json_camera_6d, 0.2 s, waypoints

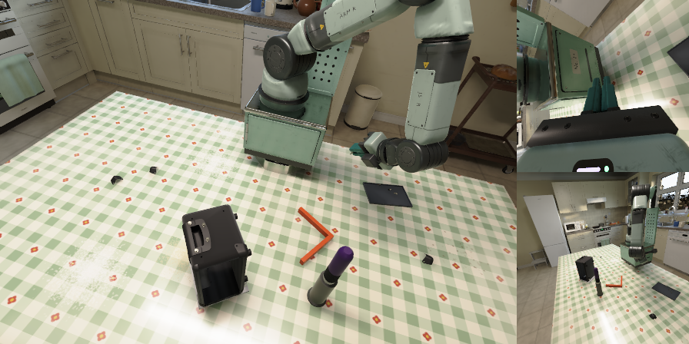R 293 -67 763, -25 -13 96, 68 68 27, 6. Camera 651, 9 -71 -70
{"arm": {"position": [0.293, -0.067, 0.763], "rotation": [0.691, -0.717, 0.084, 0.678, 0.685, 0.267], "gripper": 0.006}}

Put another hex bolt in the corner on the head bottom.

{"arm": {"position": [0.226, -0.058, 0.702], "rotation": [0.416, -0.909, 0.025, 0.702, 0.339, 0.627], "gripper": 0.000}}
